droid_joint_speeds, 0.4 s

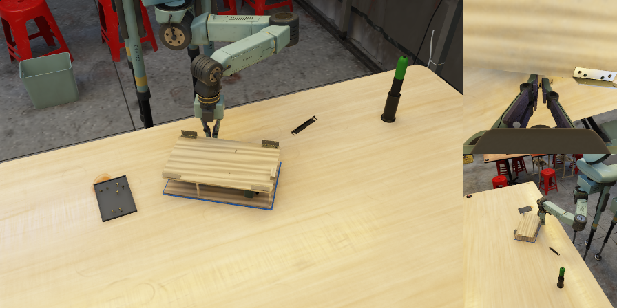R joints -64 94 82 129 82 94 139, 593 -7 799, 0 0 -100, -42 -91 0, 6. Torso joints 571. Base. Camera 1618 -281 1713, -70 23 -68, 34 94 -3

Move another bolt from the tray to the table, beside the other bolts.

[0.00, -0.02, 0.04, 0.01, 0.04, -0.02, -0.01, 0.95, 0.000, 0.000, 0.000, 0.000]
